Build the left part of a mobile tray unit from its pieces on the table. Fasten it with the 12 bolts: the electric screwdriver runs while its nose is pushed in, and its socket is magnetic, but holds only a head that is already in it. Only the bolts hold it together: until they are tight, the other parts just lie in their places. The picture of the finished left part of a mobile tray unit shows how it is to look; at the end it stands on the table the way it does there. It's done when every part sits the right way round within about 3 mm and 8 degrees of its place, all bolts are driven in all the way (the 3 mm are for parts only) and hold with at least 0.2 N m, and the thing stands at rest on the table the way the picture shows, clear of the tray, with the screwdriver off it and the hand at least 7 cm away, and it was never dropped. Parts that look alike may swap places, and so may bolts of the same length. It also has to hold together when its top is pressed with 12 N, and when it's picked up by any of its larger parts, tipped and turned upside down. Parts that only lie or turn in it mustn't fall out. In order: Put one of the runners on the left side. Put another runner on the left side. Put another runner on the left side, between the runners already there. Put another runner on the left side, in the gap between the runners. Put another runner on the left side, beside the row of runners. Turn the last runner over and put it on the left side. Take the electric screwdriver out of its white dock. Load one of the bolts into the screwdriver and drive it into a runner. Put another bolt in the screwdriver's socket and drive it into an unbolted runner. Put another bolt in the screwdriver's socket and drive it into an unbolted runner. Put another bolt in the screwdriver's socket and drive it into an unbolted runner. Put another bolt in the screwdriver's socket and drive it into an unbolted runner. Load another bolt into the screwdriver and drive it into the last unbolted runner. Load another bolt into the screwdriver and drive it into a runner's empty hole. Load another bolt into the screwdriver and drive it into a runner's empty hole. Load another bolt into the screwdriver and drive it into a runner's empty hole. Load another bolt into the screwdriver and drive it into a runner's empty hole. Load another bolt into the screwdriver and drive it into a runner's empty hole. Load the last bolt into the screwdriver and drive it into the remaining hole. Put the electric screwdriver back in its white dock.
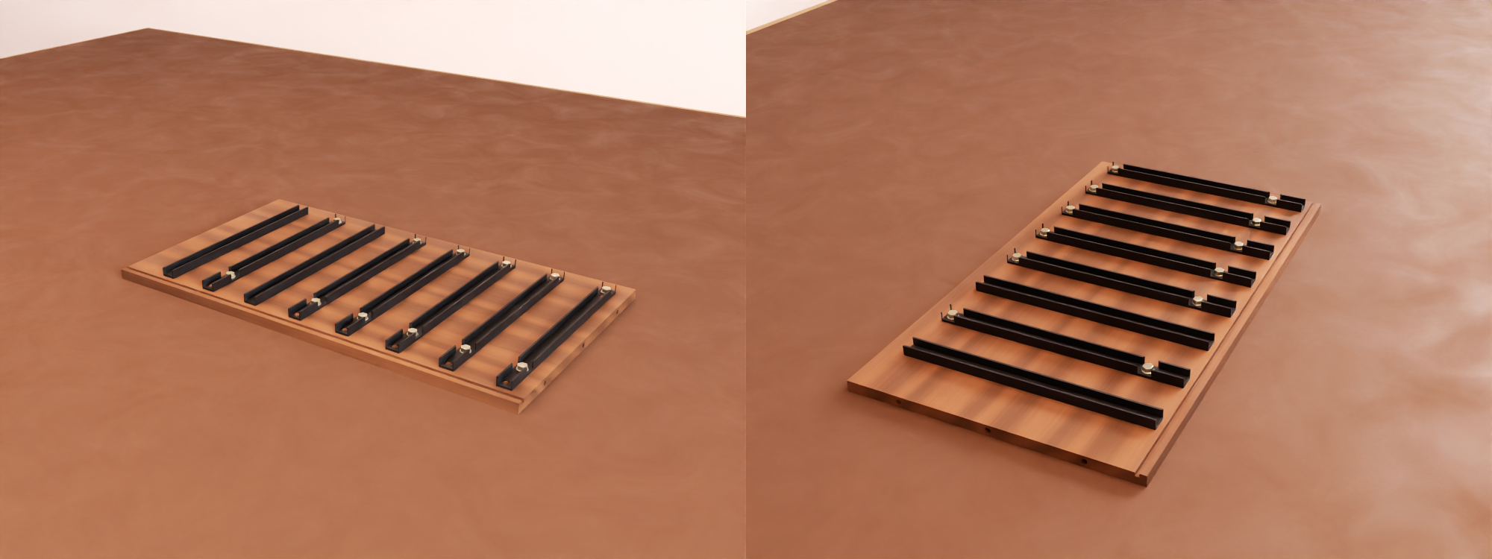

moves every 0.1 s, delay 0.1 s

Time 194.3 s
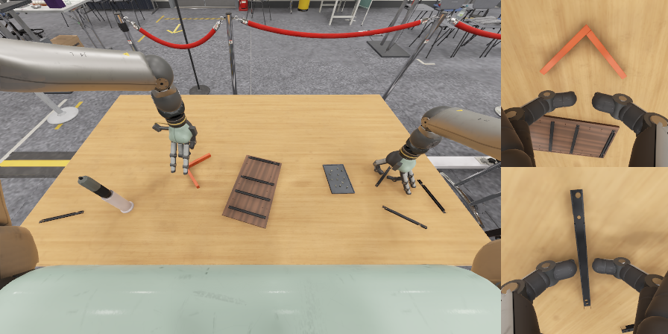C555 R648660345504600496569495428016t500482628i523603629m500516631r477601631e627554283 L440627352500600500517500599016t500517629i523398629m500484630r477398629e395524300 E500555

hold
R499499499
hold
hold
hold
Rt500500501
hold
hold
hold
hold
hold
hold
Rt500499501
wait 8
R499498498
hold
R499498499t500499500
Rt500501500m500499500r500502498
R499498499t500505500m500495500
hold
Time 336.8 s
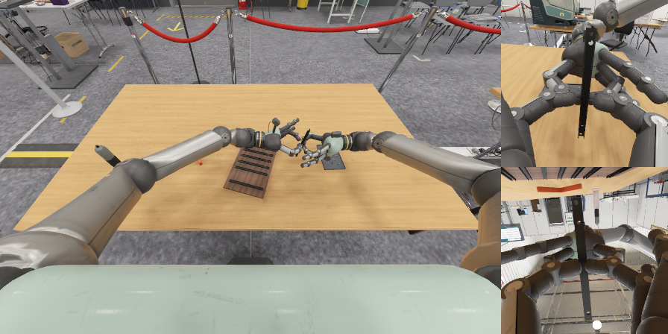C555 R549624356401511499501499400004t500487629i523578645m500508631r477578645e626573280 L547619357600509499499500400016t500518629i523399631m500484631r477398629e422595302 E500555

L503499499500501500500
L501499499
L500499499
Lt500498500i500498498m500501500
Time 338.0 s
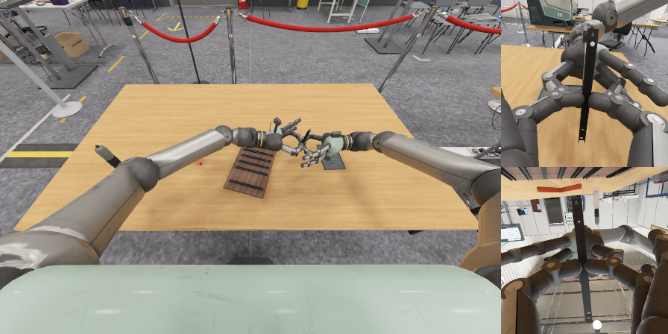C555 R549624356401511499501499400004t500487629i523578645m500509631r477578645e625573280 L548620357600509498498500400004t500514629i523400632m500492631r477398629e424595302 E500555

Li500502502m500503497r500506505
Lt500495498i500503503m500505497r500506505
Li500503503m500506497r500506505
Lt500495497i500505503m500507496r500506505
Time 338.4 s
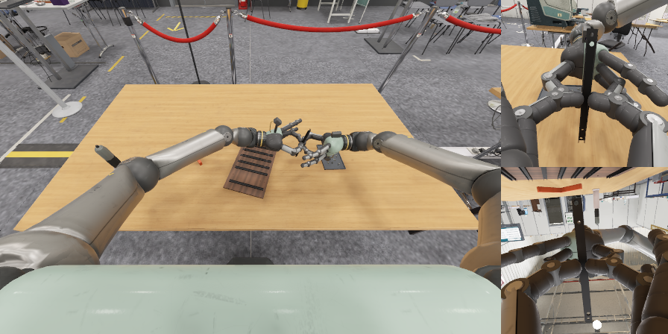C555 R549624356401511499501499400004t500487629i523578645m500508631r477578645e625573280 L549620357600509498497500400004t500513629i523403635m500491631r477403634e424595302 E500555

Li500505504r500507505
Li500504503r500507504
hold
Li500501500r500505503
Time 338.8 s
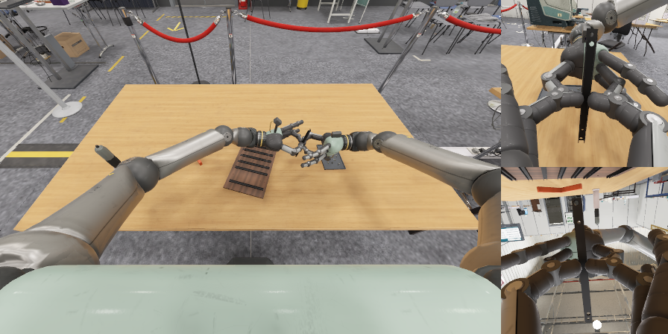C555 R549624356401511499501499400004t500487629i523578645m500508631r477578645e625573280 L549620357600509498497500400004t500513629i523410640m500491631r477412640e424595302 E500555

Lr500507504
Lr500507504
Li500505503
Li500506504
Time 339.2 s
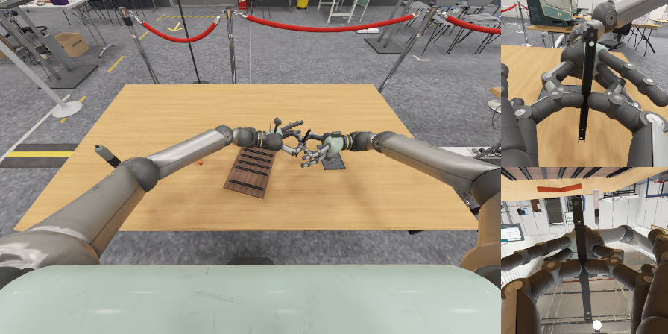C555 R549624356401511499501499400004t500487629i523578645m500508631r477578645e625573280 L549620357600509498498500400004t500513629i523412640m500491631r477419644e424595302 E500555

Li500506503r500502501
Li500502501
Li500501500r500501500
Li500502501
Lr500501500
Li500503501
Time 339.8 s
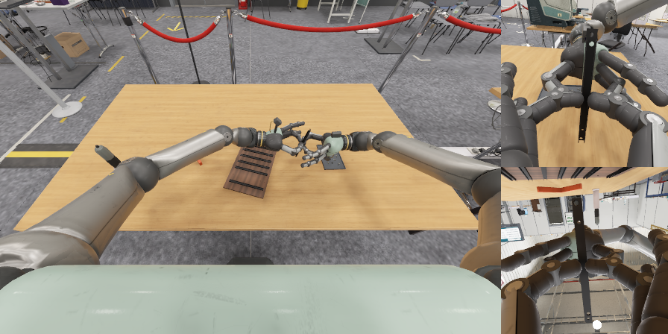C555 R549624356401511499501499400004t500487629i523578645m500508631r477578645e625573280 L549620357600509498498500400004t500513629i523419644m500491631r477422645e424595302 E500555

hold
hold
Li500501500
hold
hold
hold
Lm500508495
hold
Lt500495498
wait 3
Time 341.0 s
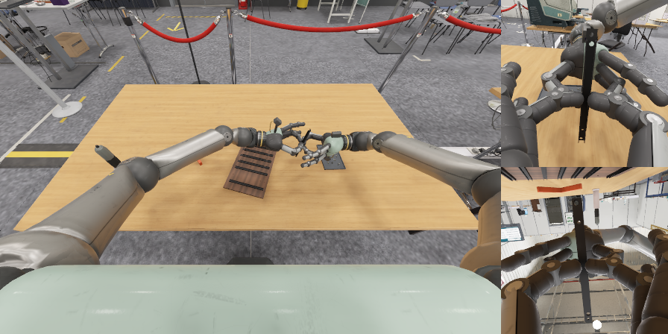C555 R549624356401511499501499400004t500487629i523578645m500508630r477578645e625573280 L549620357600509498498500400004t500513629i523422645m500491631r477422645e424595302 E500555

hold
hold
hold
hold
hold
Rm500494497
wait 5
Rt500503498m500496498
Rt500501500m500499500
Rt500499500m500501500
hold
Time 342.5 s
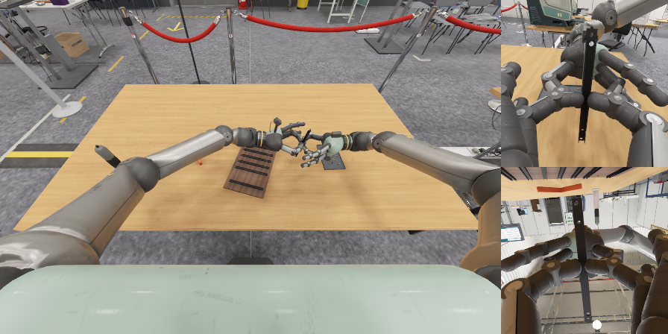C555 R549624356401511499501499400004t500487629i523578645m500508631r477578645e625573280 L549620357600509498497500400004t500513629i523422645m500491631r477422645e424595302 E500555

Rt500498500m500502500
Rt500498500m500502500 Lt500495497
Rt500495500i500502499m500505500r500502499
Rt500493500i500511494m500508500r500512493
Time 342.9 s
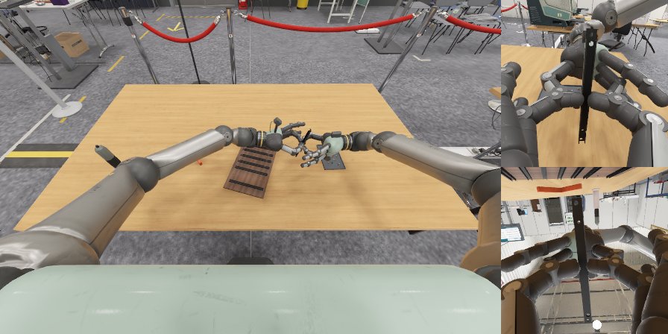C555 R548624356401511499501499400008t500485629i523578645m500510631r477578645e625573280 L549620357600509498498500400004t500513630i523422645m500492630r477422645e424595302 E500555

Rt500490500i500517491m500511500r500518489
Ri500514492m500509500r500518488
Rt500495500i500513491m500506500r500513491
Rt500498500i500509493 Lm500507496
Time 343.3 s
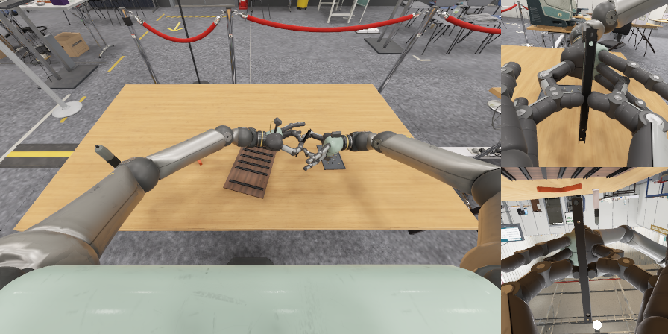C555 R548624356401511499501499400027t500477629i523593636m500521631r477595635e625573280 L549620357600509498498500400004t500513630i523422645m500492630r477422645e424595302 E500555

Ri500507494r500505496
hold
Ri500502498
R501499499
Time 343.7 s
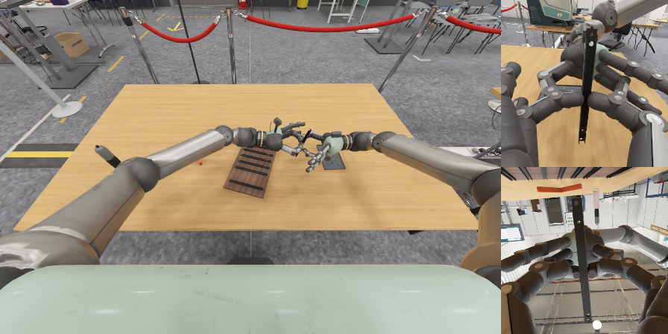C555 R548624356401511499501499400030t500475629i523601630m500523631r477602630e625573280 L549620357600509498498500400004t500513630i523422645m500492630r477422645e424595302 E500555

R505498499 L498499499
R512497499 L496498499
R520496500 L493498499
R527496500500500499500 L489498499501501500500
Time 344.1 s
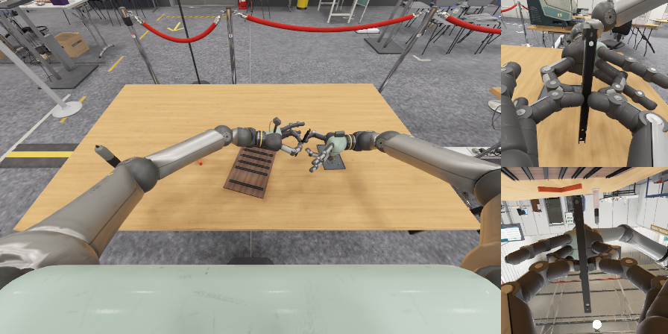C555 R553623356401511499501499400030t500475629i523602629m500523631r477602629e626573279 L548619357600509498498500400004t500513630i523422645m500492630r477422645e423595302 E500555

R531495500500500496500t500503500m500497500 L487498499503501500500
R530494498499501493500t500505500m500495500 L486498499506502501500
R527494496499501489500t500505500m500495500 L485499498509504502500
R520495494499501485500m500495500 L488499497512506503500
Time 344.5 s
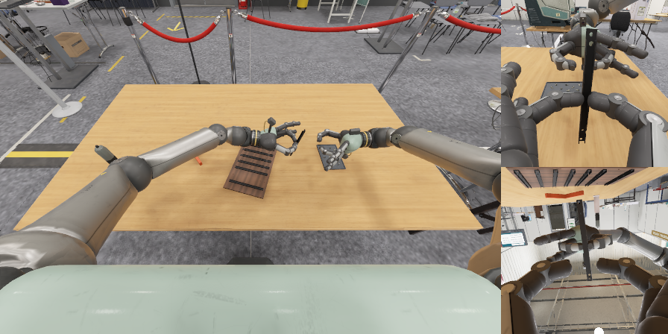C555 R566622356402518500500499400024t500478629i523602629m500520631r477602629e628567278 L542619357599510496495507400004t500513630i523422645m500492630r477422645e419593302 E500555

R515495495499501483500t500503500m500497500 L490500496514507503500e497481509
R514496494499501482500t500498500m500499500 L490500497515507504500
R514498494498502482500t500501498i500498502m500496498r500498502 L490500496516507504500
R513497494498502481500t500503498i500496504m500493497r500494505 L490500496516508504500
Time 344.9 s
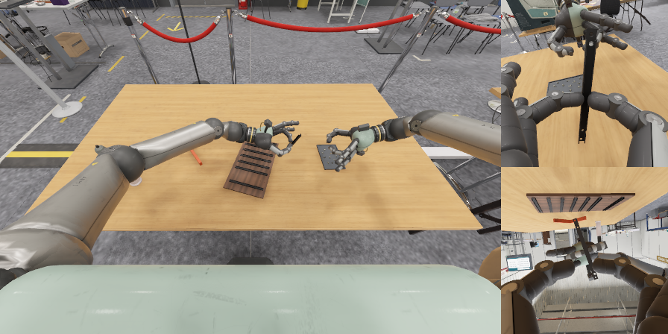C555 R574621354409542502497498400019t500480629i523602629m500516630r477602629e632554276 L538620356598517489485527405004t500513630i523422645m500492630r477422645e416586305 E500555

R512497494498501481500t500504498i500494505m500493497r500494505 L490501496516508504500
R512497494499501482500t500501501i500502498m500503502r500502498 L490501496516508503500
R512499494498501482500t500500501 L491501496516509503500
R512500495498501481500m500505502 L492500496515509503500
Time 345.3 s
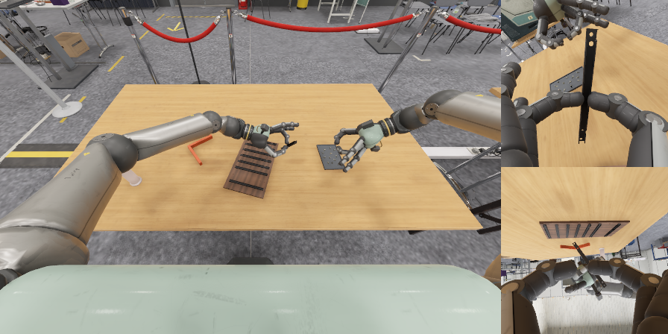C555 R580621352424565503493497400013t500482628i523599632m500513629r477599632e633544274 L534621354595526482472548417004t500513630i523422645m500492630r477422645e415579308 E500555

R511500495498501481500e496489504 L492500496515509503500t500495496
R511500494498502481500r500501499 L491501496515509503500e503480506
R512500494498502482500e496491505 L490501496515509503500
R512499495499501482500 L491500496515509503500
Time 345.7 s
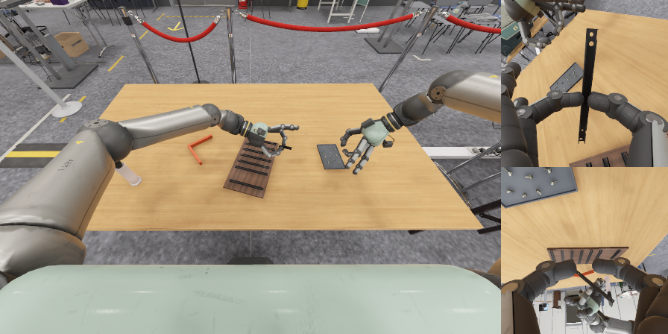C555 R586622350445583503490497401016t500482629i523602629m500516630r477602629e632538274 L531622353591535477459563434004t500513629i523422645m500492630r477422645e415571310 E500555

R512502493498501482500e495496507 L492502496515510503500t500495497
R511501494498502481500 L492500496515510503500
R511502494498502481500 L491501496515510503500
R511501494499501482500 L491501496515510502500
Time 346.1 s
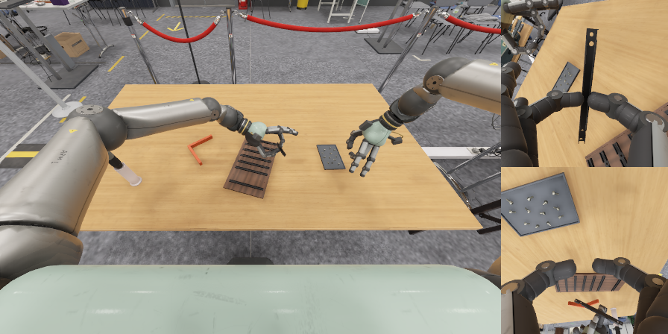C555 R592623348469595502486498401016t500482629i523603629m500516630r477602629e631535275 L527623351585545473448574457004t500513629i523422645m500492630r477422645e416563312 E500555

R511502494499501483500 L491501496514510502500
R510503495499501484500 L491502496513511503500
R507503496499501487500 L492502497514511503500
R504501497499501491500 L492502497514511503500
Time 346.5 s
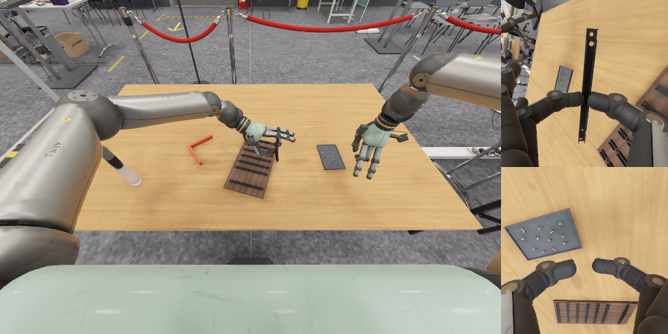C555 R598625346493600501485500401016t500482629i523603629m500516630r477602629e628532279 L523624350579554470440578483004t500513629i523422645m500492630r477422645e417556313 E500555

R502500497499501495500 L491502495513511503500
L491502495513512503500
L492502496513512503500
L492502496513512502500
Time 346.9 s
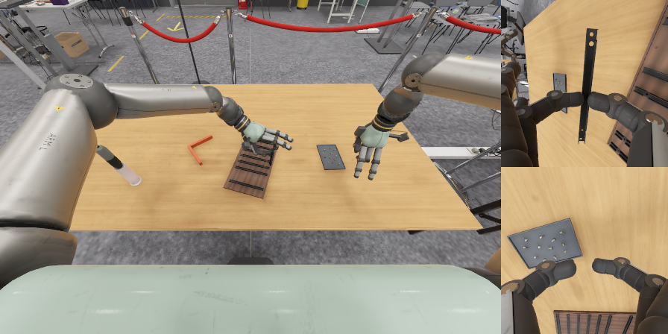C555 R599625346500600500484500401016t500482629i523603629m500516630r477602629e627531281 L520626349571563469436576509004t500513629i523422645m500492630r477422645e419548314 E500555

L491503496513513502500
L490503495513513503500
L491503495512513503500
L492503495512513503500e513482500
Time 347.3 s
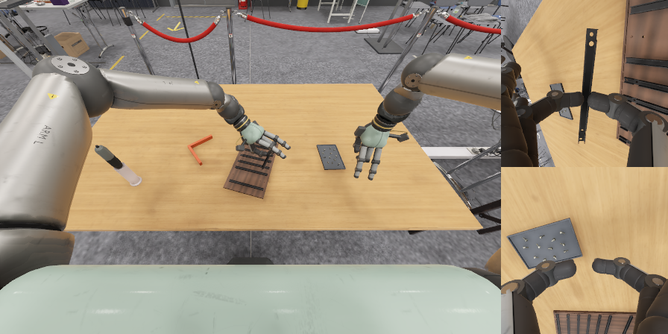C555 R599625346499600500484500401016t500482629i523603629m500516630r477602629e626531281 L516628347563572469438570536004t500513629i523422645m500492630r477422645e421541314 E500555

Re497497503 L492503495512513503500
L491503495511513504500
L491504495511513504500e510491500
L491504496511514504500
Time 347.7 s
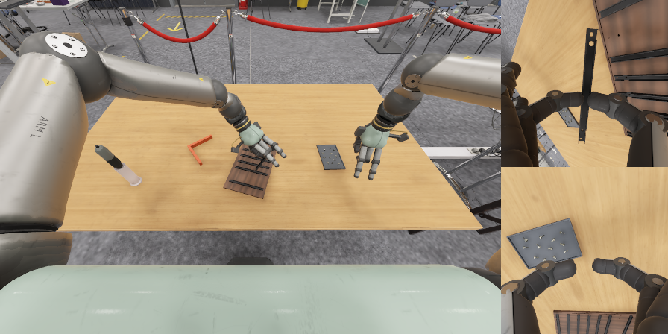C555 R599625346499600500484500401016t500482629i523603629m500516630r477602629e626530281 L512630346553580471444558559004t500513629i523422645m500492630r477422645e425533314 E500555

L492504496510514503500e509496500
L492504496510514504500e507497501
L491505496510514504500
L491504496510515504500e508496500
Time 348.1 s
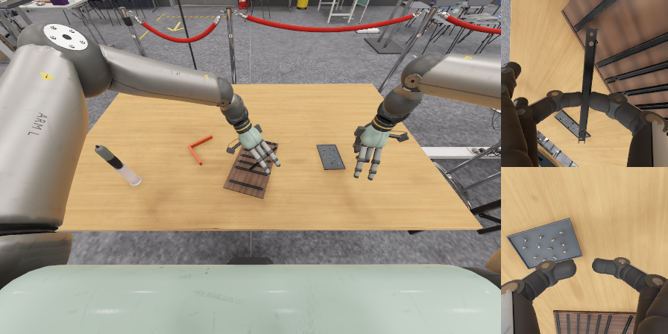C555 R599626346499600500484500401016t500482629i523603629m500516630r477602629e626530281 L509633345542587474456545578004t500513629i523422645m500492630r477422645e428531314 E500555

L491505495509515504500m500507497e507500500
L491505496509515505500
L491505496509515505500e512494500
L491505496509515505500m500507496e509498500
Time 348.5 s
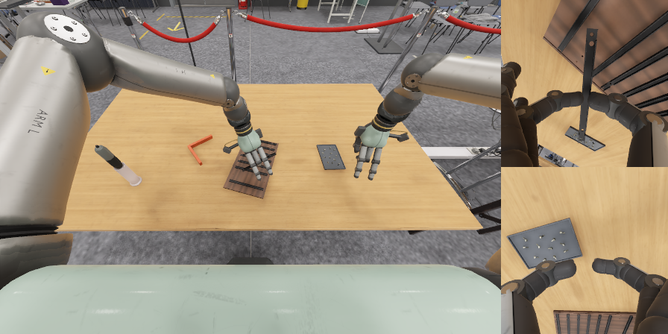C555 R599625346499600500484500401016t500482629i523603629m500516630r477602629e626530281 L505635343531593478473531591004t500513629i523422645m500492631r477422645e431528313 E500555

L490506495508515505500e509500501
L490506495507515506500e509500501
L491505495507515506500
L491506495507515506500e512499500
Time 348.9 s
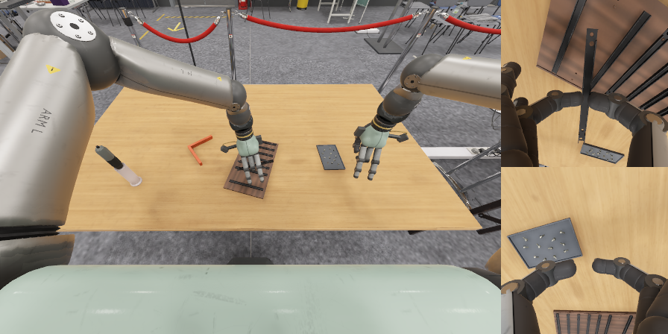C555 R599626346499600500484500401016t500482629i523603629m500516630r477602629e626530281 L501638342519597483493518598004t500513629i523422645m500492631r477422645e434527314 E500555

L491505496507515506500e511501500
L491506495506516507500e511502501
L491507495505515506500
L493510496505513505500e511506502
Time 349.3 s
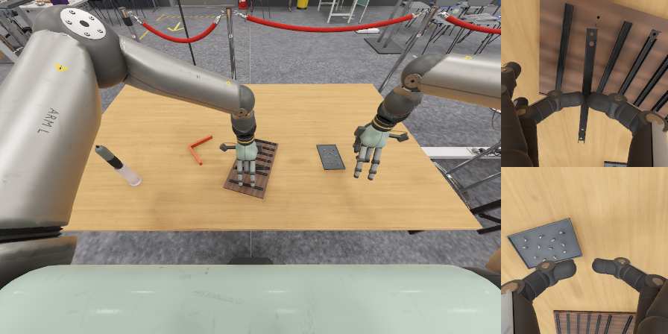C555 R599625346499600500484500401016t500482629i523603629m500516630r477602629e626530281 L497641341506599490515509598004t500513629i523422645m500492631r477422645e438526314 E500555

L494513496504510505500
L496515497503507503500e507514503
L497515498502504502500e502518504
L498512498
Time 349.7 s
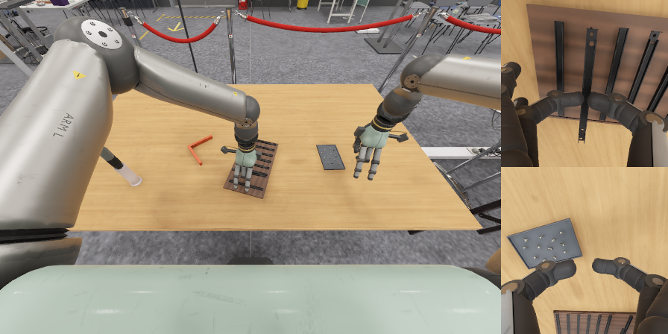C555 R599625346499600500484500401016t500482629i523603629m500516630r477602629e626530281 L495647340499600494528506596004t500513629i523422645m500492631r477422645e441529314 E500555

L499507499e500512502
hold
hold
hold
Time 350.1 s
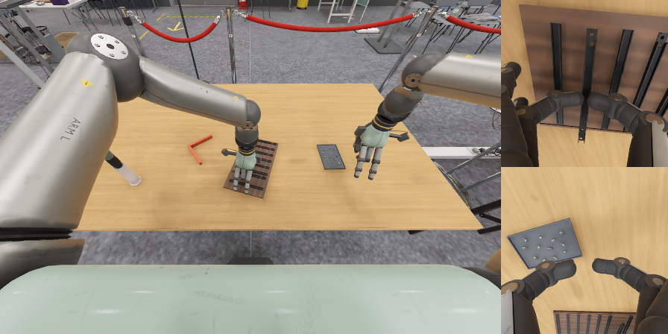C555 R599625346499600500484500401016t500482629i523603629m500516630r477602629e626530281 L495649339499600495529506596004t500513629i523422645m500492631r477422645e441533315 E500555

hold
Lm500507495
hold
hold
hold
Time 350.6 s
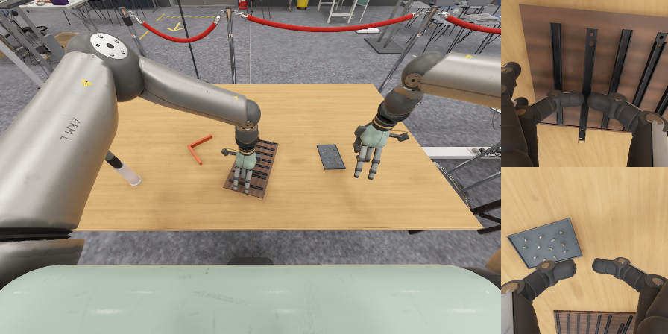C555 R599625346499600500484500401016t500482629i523603629m500516630r477602629e626530281 L495649340499600495529505596004t500513629i523422645m500492631r477422645e441533315 E500555

Lm500507496
hold
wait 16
L499502499t500496498m500506497
L498506499501500501500i500499500m500505497r500499499
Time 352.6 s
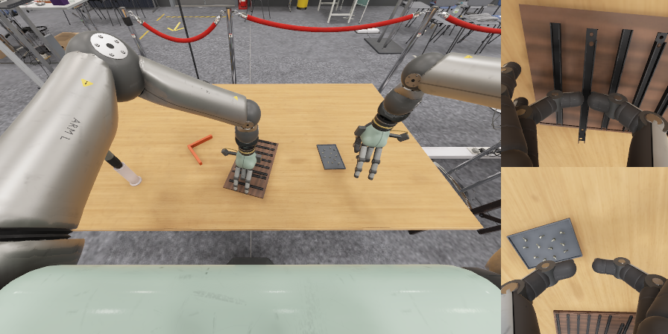C555 R599625346499600500484500401016t500482629i523603629m500516630r477602629e626530281 L495649340499600495529505596004t500513629i523422645m500492631r477422645e441533315 E500555

L498508499501501502500t500497498i500497499r500497499
L498509498i500495498m500504498r500495498
L499508498500500501500i500494497r500494497
L499505498i500494497r500495497
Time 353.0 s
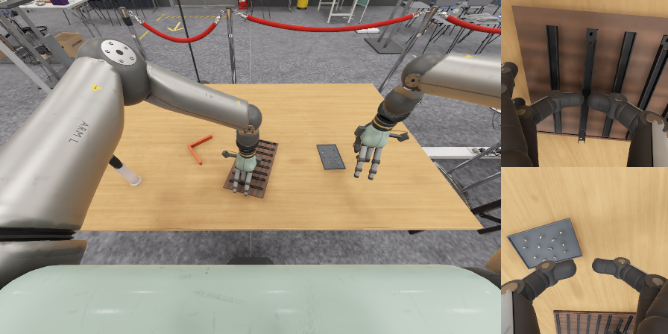C555 R599625346499600500484500401016t500482629i523603629m500516630r477602629e626530281 L494653340497600496529505595004t500513629i523420644m500492631r477419644e442535316 E500555

Li500495497r500495497
Li500496498r500496498
Li500497498m500503498r500497498
Lt500498499r500497499
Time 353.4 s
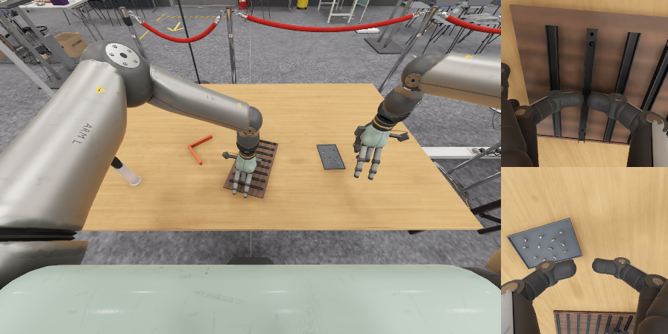C555 R599625346499600500484500401016t500482629i523603629m500516630r477602629e626530281 L494654339496600495529506596004t500513629i523412640m500492631r477413640e443536316 E500555

Li500498499r500498499
Li500498499
Lr500499499
Lr500499499
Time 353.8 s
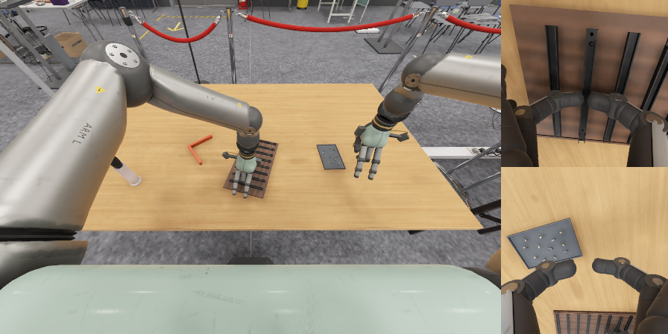C555 R599625346499600500484500401016t500482629i523603629m500516630r477602629e626530281 L494654339496600495529505596004t500513629i523410639m500492631r477411639e443536316 E500555

hold
hold
hold
hold
hold
hold
hold
Li500499499
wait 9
L499500499
hold
L500501499
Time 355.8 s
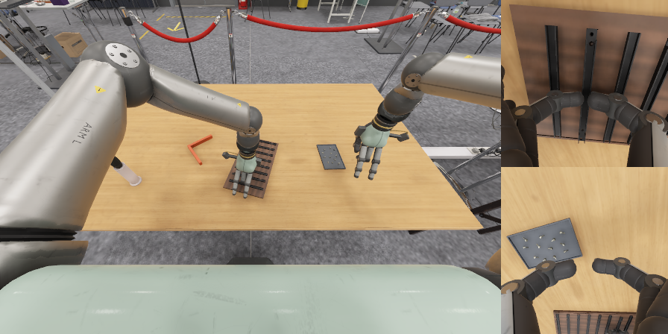C555 R599625346499600500484500401016t500482629i523603629m500516630r477602629e626530281 L494654339496600495529505596004t500513629i523409638m500492631r477410638e443536316 E500555

L500502499
L500502499
hold
L500501499
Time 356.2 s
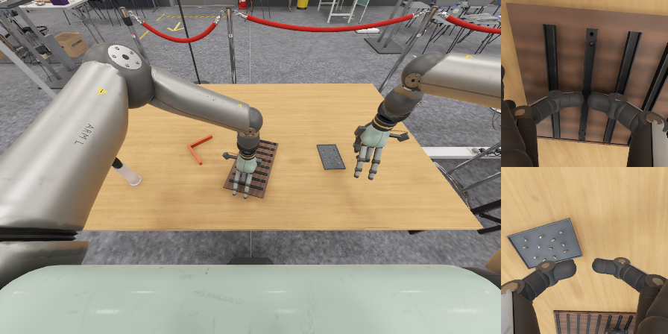C555 R599625346499600500484500401016t500482629i523603629m500516630r477602629e626530281 L495655339496600496529505596004t500513629i523409638m500491631r477410638e443537316 E500555

hold
Lt500498499
L499500499
hold
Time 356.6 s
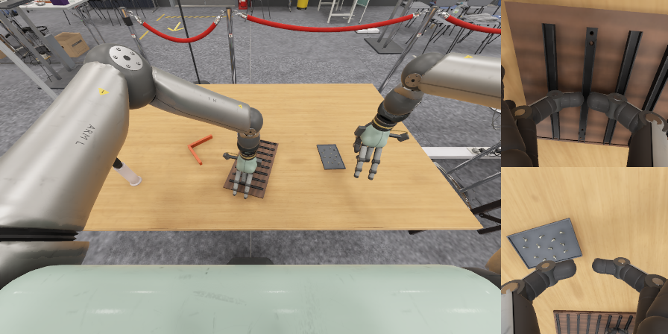C555 R599625346499600500484500401016t500482629i523603629m500516630r477602629e626530281 L495655339496600496529505596003t500512629i523409638m500491630r477410638e444537316 E500555

hold
hold
hold
hold
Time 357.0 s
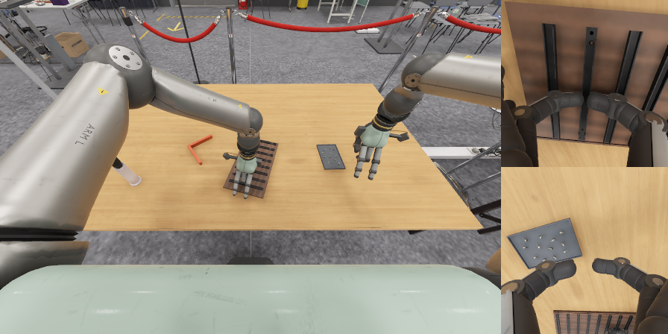C555 R599625346499600500484500401016t500482629i523603629m500516630r477602629e626530281 L495655339496600496529505596003t500512629i523409638m500491630r477410638e443537316 E500555

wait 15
Lt500499500m500501500
Lt500501500m500499500
hold
Lt500502500m500498500
L499500499t500502500i500499500m500497500r500499500
Lt500504500m500497500
hold
